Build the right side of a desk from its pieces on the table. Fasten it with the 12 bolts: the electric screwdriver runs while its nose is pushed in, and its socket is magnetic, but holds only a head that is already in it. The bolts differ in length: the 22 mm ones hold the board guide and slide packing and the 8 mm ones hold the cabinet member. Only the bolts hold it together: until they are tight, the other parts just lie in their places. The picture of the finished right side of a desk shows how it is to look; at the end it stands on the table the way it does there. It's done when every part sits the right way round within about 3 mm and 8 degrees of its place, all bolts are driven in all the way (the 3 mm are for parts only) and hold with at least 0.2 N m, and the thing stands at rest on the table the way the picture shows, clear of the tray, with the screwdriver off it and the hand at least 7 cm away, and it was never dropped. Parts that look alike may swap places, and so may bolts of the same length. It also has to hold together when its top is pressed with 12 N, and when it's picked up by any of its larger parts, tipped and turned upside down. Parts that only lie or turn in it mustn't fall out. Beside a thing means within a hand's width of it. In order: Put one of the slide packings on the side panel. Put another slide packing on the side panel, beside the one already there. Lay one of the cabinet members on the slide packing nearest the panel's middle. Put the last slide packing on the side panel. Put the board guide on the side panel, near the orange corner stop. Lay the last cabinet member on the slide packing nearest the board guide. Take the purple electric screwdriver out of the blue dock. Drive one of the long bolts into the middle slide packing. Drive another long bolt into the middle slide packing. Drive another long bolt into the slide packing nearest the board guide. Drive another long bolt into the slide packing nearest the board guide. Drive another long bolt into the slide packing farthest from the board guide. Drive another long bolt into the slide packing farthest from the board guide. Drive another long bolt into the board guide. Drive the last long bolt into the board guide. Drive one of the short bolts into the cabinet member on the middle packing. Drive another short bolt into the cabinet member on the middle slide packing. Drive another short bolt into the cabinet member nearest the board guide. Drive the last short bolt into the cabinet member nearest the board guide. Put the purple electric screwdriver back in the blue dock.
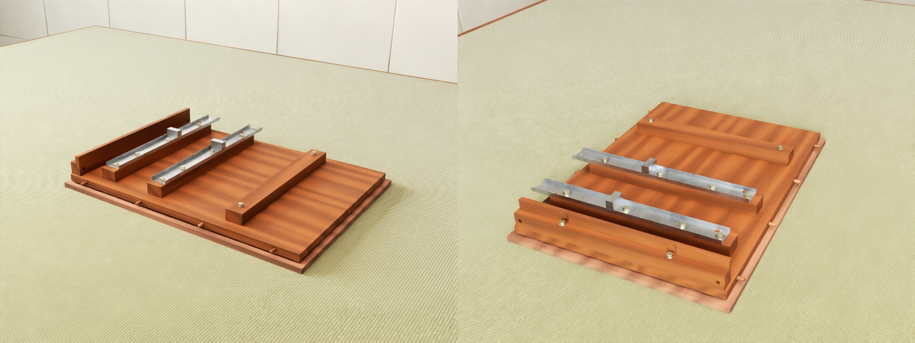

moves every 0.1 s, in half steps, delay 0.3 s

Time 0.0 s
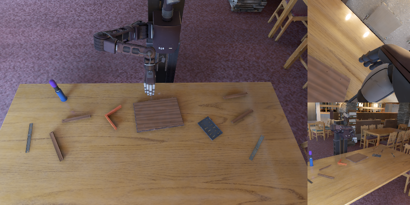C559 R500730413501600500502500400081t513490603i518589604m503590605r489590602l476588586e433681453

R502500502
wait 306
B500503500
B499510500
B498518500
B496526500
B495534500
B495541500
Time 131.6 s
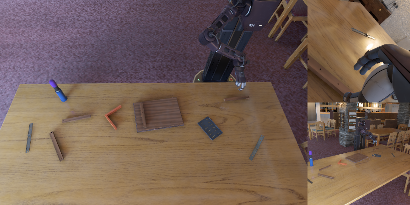C559 R653775445503599484517484403039t513515604i520566605m505567605r492534554l482533549e589708492

R508560486486502496500
R506544494492502498500e520530504
R504532498
R502518500
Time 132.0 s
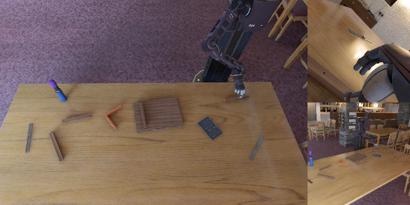C559 R656790439505595470514470406040t513513604i520565605m505566605r492533556l482533550e595721493

R502510500
R500502500
hold
Rt500503500i500497500m500497500
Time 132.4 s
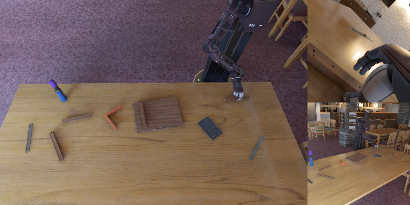C559 R657794438505595468513468406040t513513604i520565605m505566605r492533556l482533550e597723493

Rt500505500i500495500m500496500
Ri500495500m500496500
Rt500504500i500495500m500496500
Rt500504500i500495500m500496500
Ri500495500m500496500
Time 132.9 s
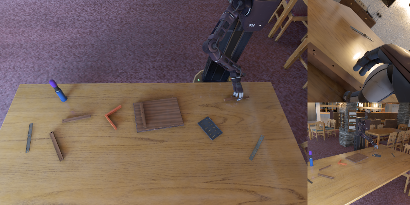C559 R656794438505595469513468406032t513517604i520561605m505563605r492533556l482533550e597723493

Rt500504500i500495500m500496500
Rt500504500i500495500m500496500
Rt500504500i500495500m500496500
Rt500504500i500495500m500496500
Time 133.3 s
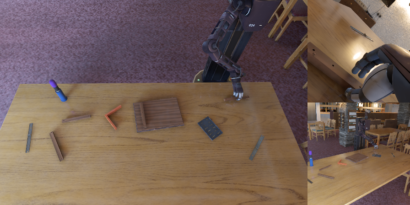C559 R656794438505595468513468406024t513521604i520556605m505558605r492533556l482533550e597723493

Rt500504500i500495500m500496500
Rt500499500i500495500m500496500
Ri500494500m500496501
Ri500499499m500496500
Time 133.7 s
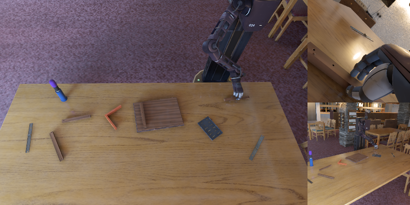C559 R656794438505595468513468406014t513525605i520550606m505553605r492533556l482533550e597723493

R502502502t500506499i499497498m500499499r500500499
Rt500507498i499497498r500500498l500500498
Rt500507499r500500497
Rl500500498
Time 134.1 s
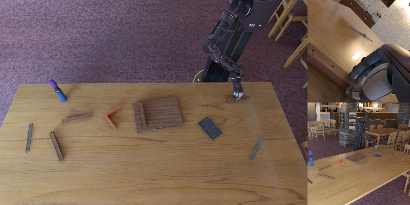C559 R656794438505595468513468406013t513523605i521548606m505550606r492533556l482533550e597723493

Rt500505499m500498499r500500498l500501498
hold
Rr499501499
R502500498504500502500
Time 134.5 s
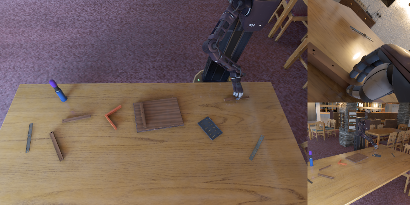C559 R656794438505595468513468406012t513525605i520549606m505551605r492534552l482534547e597723493

R502500496510500502500r500501499
R504500494520500504500
R504498490530498504500
R504498488536498505500
R504500490536498505500i499496499m500499500e519456464
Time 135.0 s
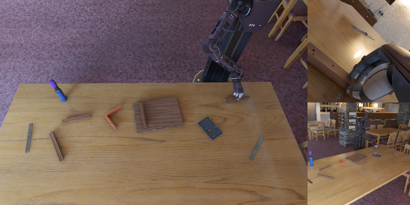C559 R657794438504597477514477404013t513524605i520548605m505551605r492535551l482534546e598722491

R504500490536500505500t501506499
R504502490538500505500
R502502488540500505500
R502502490538500505500
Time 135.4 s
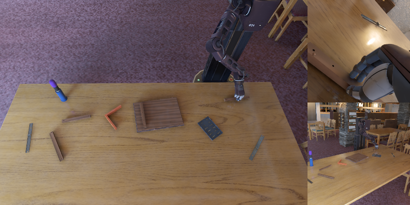C559 R657794437501600498515498401013t513524605i520548605m505550605r492535551l482534546e601713485

R502502490536500505500
R502502490538500505500e548478473
R502502490538500505500
R502502490536500505500
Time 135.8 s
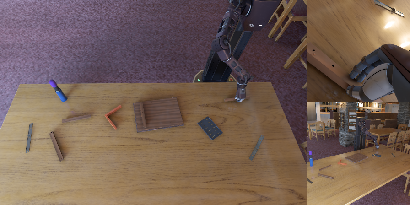C559 R657794435498597524514524404012t513524605i520548606m505550605r492535551l482534546e608707479

R502502490536500505500
R502502490538500505500
R504502494534500505500
R506500496524500504500
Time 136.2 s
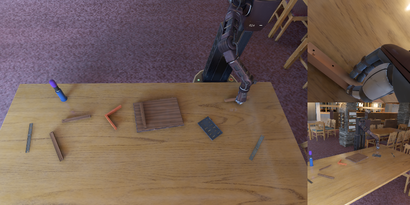C559 R657794433494588547513547413012t513524605i520548606m505551605r492535551l482534546e618707475

R504500500514500502500
hold
R502500502
hold
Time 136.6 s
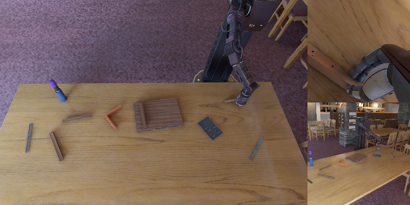C559 R657794433492578562511563423012t513525605i520548606m505551605r492535551l482534546e628712475

hold
hold
R502498500496500500500t500503499i499497499
R500496498490500500500t500501500i500499500m500499500
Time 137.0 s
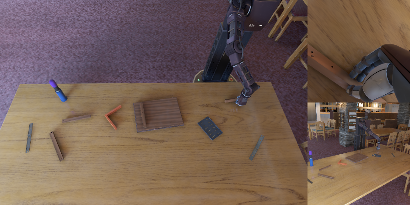C559 R657794433492577563511563424012t513525605i520548606m505551605r492535551l482534546e628712475

R500494498482500498500t500498500i500502500m500502500
R500494496472500496500t500496500i500504500m500504500
R502494496466500497500t500499500i500502500m500501500e456466501
R502494494462500495500t500495500i500510500m500506500r500500502l500500501
R504492494460500495500t500495500i500511500m500508500
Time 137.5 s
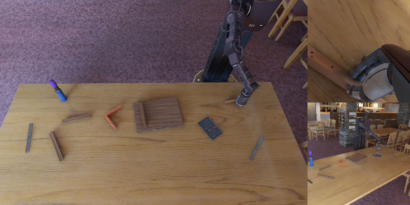C559 R657794432493582556512557419014t513524605i520549606m505552605r492535551l482534546e623709475

R504492494458500495500l500500501
R504494496460500495500t500496500i500506500m500505500r500500502l500500501
R502496496460500495500m500503500r500499502l501499502
R502494494464500495500t500495500i500504500m500505500r500499502
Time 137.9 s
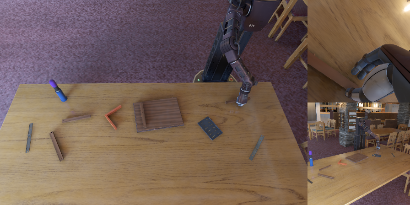C559 R658793429496595530514530406030t512518605i520561606m505561605r492535553l482534547e615704475

R504490494468500494500l500499502
R502490498476500496500t500496500i500503500m500504500l500500501
R500492510
R498498520
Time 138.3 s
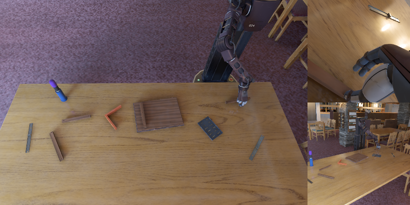C559 R658792428499600508515509401038t512514605i520565606m505565606r492534555l482533549e609706478

R498506522
R498512516
R500516506
R502514496
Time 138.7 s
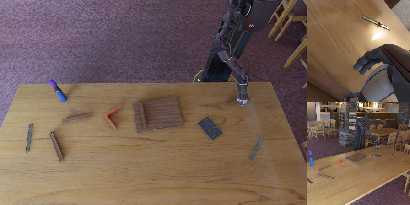C559 R658791429500600500515500401044t512511605i520567606m505568606r492534555l482533550e606708480

R504508488e514500494
R504500484
R506496484
R504494484
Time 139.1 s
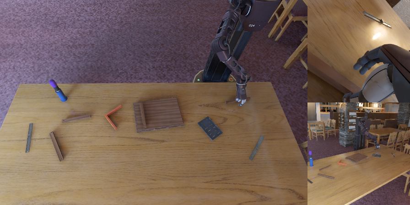C559 R658794430500600501514500401044t512511605i520567606m505568606r492534555l482533550e607710480

R504496484
R504494484
R504490488
R504480492
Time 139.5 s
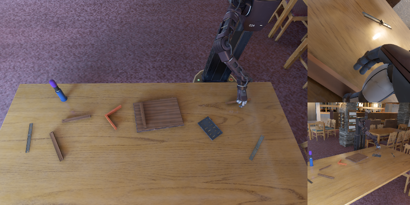C559 R658793426500600501514501401044t512511605i520567606m505568606r492534555l482533550e609709479

R502470500
R498456512
R493442534e462458509
R487432554
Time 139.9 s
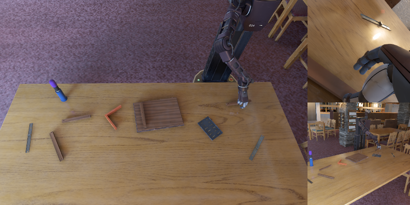C559 R659791424500600501515501401044t512511605i520567606m505568606r492534555l482533550e609707478

R483426568
R483422572
R483424570e446450529
R487432564
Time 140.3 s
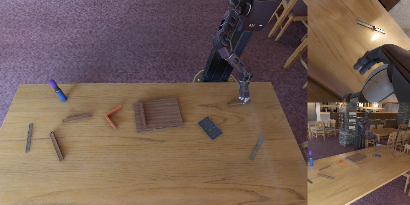C559 R657780431500600500514500401044t512511605i520567606m505568606r492534555l482533550e600699481

R491446554
R493460538
R496480520
hold
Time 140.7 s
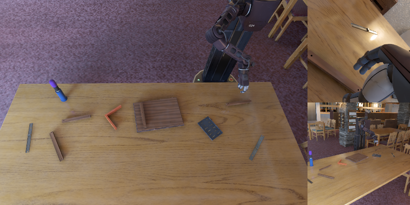C559 R653766443501600500514500401044t512511605i520567606m505568606r492534555l482533550e591691487

hold
hold
hold
hold
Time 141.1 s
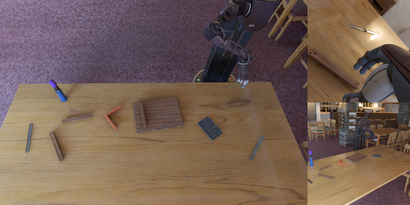C559 R652762447500600500514500401044t512511605i520567606m505568606r492534555l482533550e590689488

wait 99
B500500502
B500500513
B500500531
B500500549
B500500559
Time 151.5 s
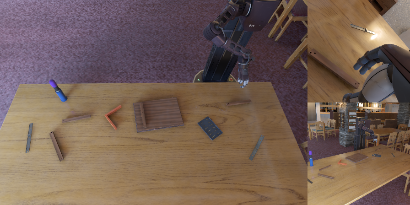C559 R653762447500600500515500401044t512511605i520567606m505568606r492534555l482533550e591689487

B500500562
B500500558
B500500547
B500500528
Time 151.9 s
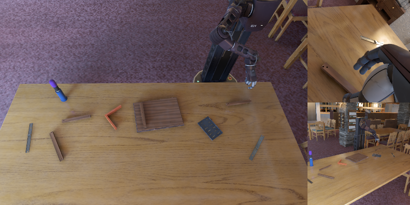C559 R673762444500600501531500405044t512511605i520567606m505568606r492534555l482533550e604689474

hold
hold
hold
hold
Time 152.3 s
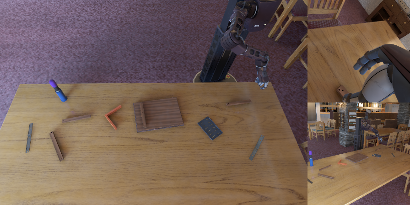C559 R685762444500600501540501408044t512511605i520567606m505568606r492534555l482533550e613689467

hold
hold
hold
hold
hold
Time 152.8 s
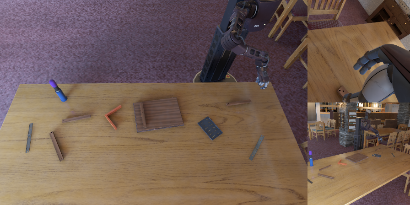C559 R684762444500600501540500408044t512511605i520567606m505568606r492534555l482533550e613689467

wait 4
R500500502
R494500502500502500500
R482498504500504500500
R464498505500508500500
R446498507500510500500
R426498509500514500500
R414498511500516500500
R414498509500518500500e431496551
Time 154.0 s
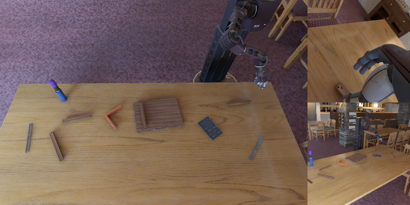C559 R679762444500600501536500407044t512511605i520567606m505568606r492534555l482533550e607690470

R422498507500516500500
R436498507500514500500
R450500507500512500500
R466500505
